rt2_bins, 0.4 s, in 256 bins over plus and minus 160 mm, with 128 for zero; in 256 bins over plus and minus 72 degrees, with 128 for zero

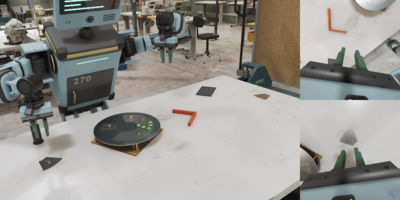R 429 -339 133, -1 0 -100, -17 -98 0, 27. L 348 331 287, 1 0 -100, -87 -50 -1, 30. Base. Camera 1451 -445 645, -79 47 -39, 53 84 -6

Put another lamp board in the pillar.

0 132 127 84 128 128 143 193 128 128 128 128 128 128 186 128 128 128
